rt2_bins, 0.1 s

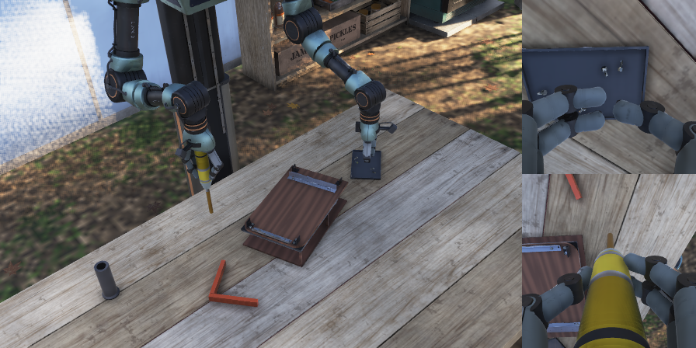R 381 -297 1022, -1 2 -100, -93 -36 0, 24, tips 0 -21 145, 12 21 146, -12 19 146. L 453 255 816, 0 0 -100, 62 -79 0, 6, tips 0 12 129, 12 -11 131, -12 -11 131. Base. Camera 1498 -888 2012, -64 44 -63, 62 78 -8

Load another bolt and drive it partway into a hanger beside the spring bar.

0 128 128 128 128 128 128 237 128 128 128 128 128 128 128 128 128 128 130 122 128 128 126 243 128 128 128 128 128 128 128 128 128 128 128 128
